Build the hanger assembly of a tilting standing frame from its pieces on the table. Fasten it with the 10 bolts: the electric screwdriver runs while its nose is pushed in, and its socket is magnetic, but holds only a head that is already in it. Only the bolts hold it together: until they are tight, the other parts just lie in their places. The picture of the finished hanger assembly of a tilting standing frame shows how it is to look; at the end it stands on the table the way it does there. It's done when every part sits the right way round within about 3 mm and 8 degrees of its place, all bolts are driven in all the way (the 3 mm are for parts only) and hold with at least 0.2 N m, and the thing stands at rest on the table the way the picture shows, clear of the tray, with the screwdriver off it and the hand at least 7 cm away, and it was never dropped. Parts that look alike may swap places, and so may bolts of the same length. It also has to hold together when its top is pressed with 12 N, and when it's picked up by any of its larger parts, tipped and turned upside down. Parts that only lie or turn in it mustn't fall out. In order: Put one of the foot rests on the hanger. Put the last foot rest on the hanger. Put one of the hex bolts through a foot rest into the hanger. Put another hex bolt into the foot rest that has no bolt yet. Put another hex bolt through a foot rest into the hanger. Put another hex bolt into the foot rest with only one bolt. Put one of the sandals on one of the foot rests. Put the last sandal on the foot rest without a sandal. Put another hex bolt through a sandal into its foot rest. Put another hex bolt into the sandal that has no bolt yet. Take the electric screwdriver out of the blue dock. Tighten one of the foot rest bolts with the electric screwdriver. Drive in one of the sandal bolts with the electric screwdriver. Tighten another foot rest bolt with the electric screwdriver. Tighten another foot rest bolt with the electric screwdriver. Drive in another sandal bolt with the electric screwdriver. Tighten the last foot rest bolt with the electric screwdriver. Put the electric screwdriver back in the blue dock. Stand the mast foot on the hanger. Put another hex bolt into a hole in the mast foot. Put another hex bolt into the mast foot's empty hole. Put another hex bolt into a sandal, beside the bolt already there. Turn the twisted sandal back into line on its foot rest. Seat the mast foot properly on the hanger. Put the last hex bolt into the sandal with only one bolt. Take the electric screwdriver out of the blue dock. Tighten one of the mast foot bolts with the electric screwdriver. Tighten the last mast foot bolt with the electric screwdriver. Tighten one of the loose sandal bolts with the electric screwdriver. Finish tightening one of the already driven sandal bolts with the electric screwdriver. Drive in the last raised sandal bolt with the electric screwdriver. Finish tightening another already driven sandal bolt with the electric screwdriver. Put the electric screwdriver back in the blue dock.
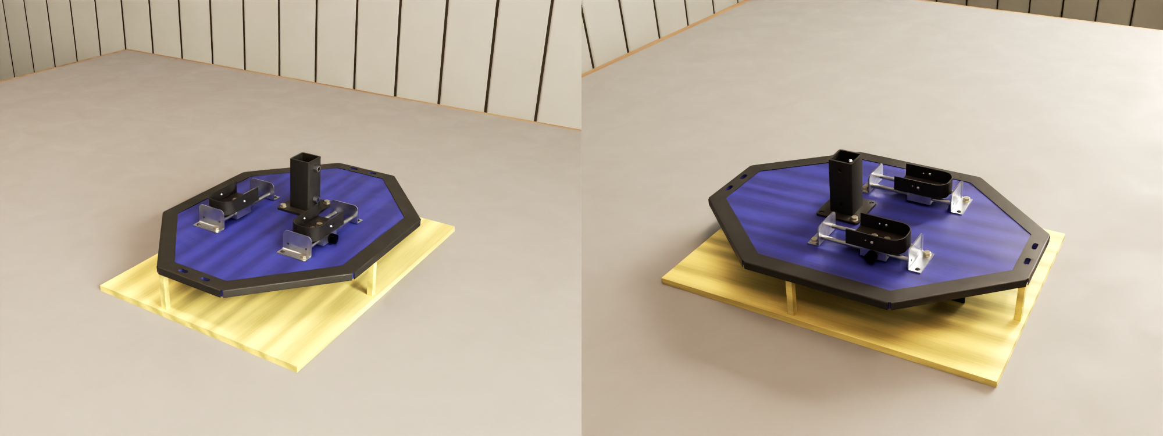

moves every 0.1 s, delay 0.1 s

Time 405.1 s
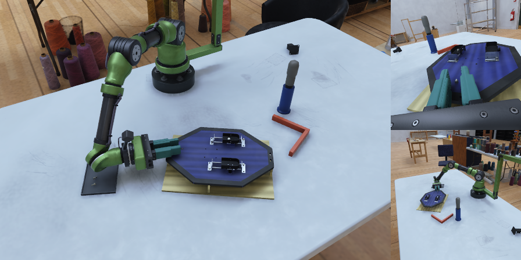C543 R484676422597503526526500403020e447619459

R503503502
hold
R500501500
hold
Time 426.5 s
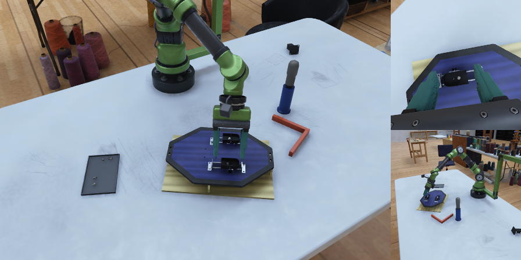C543 R518667403496589454400500509060e472580478

R507473511498498500500
R513471523497496501500e500483524
R519470534496495501500
R523469539494495500504
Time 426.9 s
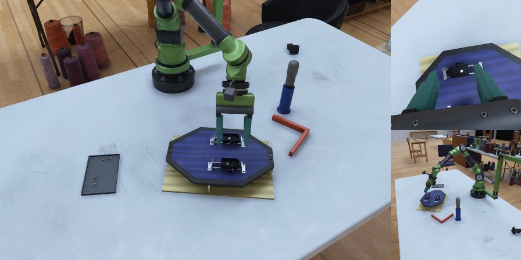C543 R521657408497587451400500506060e472575485

R524469539494495500500
R523468538494495500500
R524470539494494500500
R525473541494494500500
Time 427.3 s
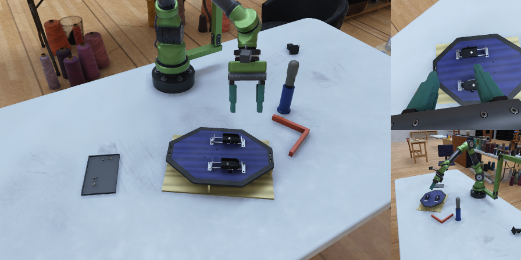C543 R531643424501583444400500499063e475566502

R526478544494494500500
R527481546494493499500
R529487547494493499500
R530493547493494499500
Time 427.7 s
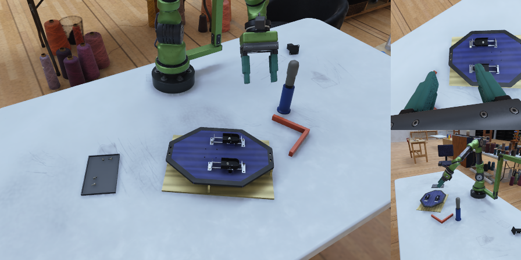C543 R542633443507577436401500489064e478562522

R530500547493494499500
R529506548494493499500e503500509
R528511548494493499500
R527513546494494498500e505503453
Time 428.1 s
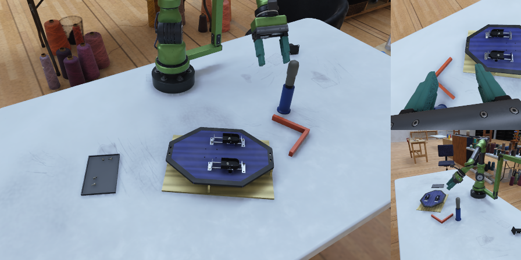C543 R555632464515570430402500479064e480562531

R528512545494494497500
R527514543494494498500
R522512536495495499500
R517509528496496499500
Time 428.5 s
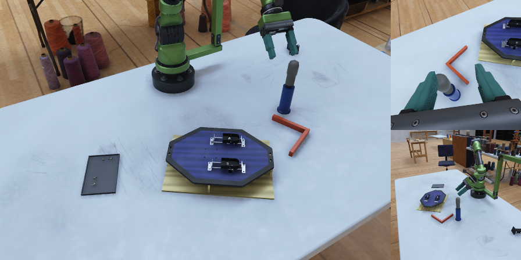C543 R566638483523562425404501471064e486564513

R510506516497497499500
R504503506
hold
hold
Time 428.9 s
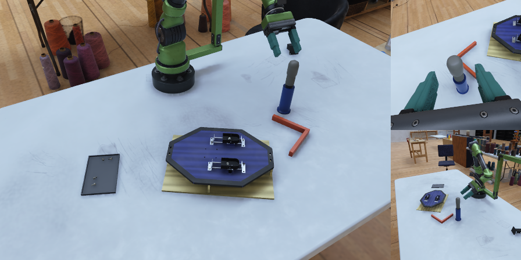C543 R571641491527559424406500467064e494567510

hold
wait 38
R502505496
R504511492
R505515488
